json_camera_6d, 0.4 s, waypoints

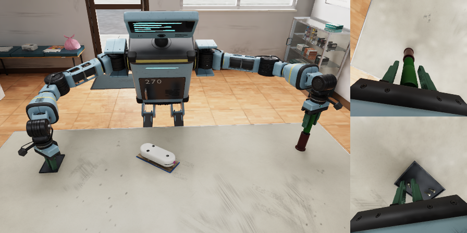R -546 220 1086, 0 84 54, -86 -28 43, 15. L 628 33 1140, 0 85 53, -92 21 -33, 50. Camera 785, 0 -84 -54
{"right": {"position": [-0.546, 0.220, 1.086], "rotation": [-0.510, 0.460, -0.727, -0.860, -0.276, 0.429], "gripper": 0.015}, "left": {"position": [0.628, 0.033, 1.140], "rotation": [0.393, 0.488, -0.779, -0.919, 0.208, -0.334], "gripper": 0.050}}

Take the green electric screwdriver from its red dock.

{"right": {"position": [-0.546, 0.220, 1.086], "rotation": [-0.510, 0.461, -0.726, -0.860, -0.277, 0.429], "gripper": 0.015}, "left": {"position": [0.628, 0.033, 1.140], "rotation": [0.394, 0.488, -0.779, -0.919, 0.208, -0.335], "gripper": 0.010}}
